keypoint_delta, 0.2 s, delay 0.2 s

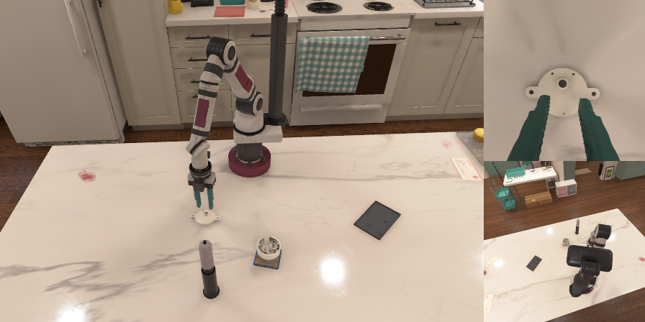R -142 900 850, 0 100 0, 97 0 -23, 31. Camera 964, -1 64 77, 100 2 0

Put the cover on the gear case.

R499544507505501500496501502
